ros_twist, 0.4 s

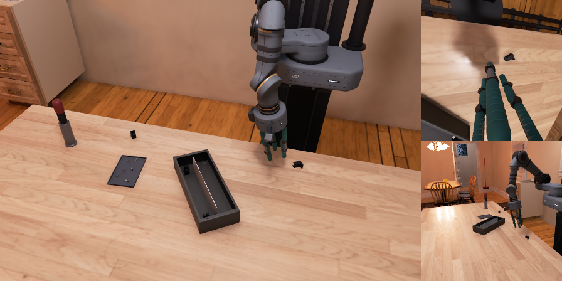R 368 -48 79, -12 20 -97, -71 67 23, 40. Base. Camera 1293 -24 886, -74 -21 -64, -26 96 -1

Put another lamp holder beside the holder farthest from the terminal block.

twist: {linear: {x: -0.054, y: 0.124, z: -0.039}, angular: {x: 0.01, y: 0.18, z: -0.55}}
gripper: {position: 0.040}
cmd_vel: {linear: {x: 0.000, y: 0.000}, angular: {z: 0.000}}
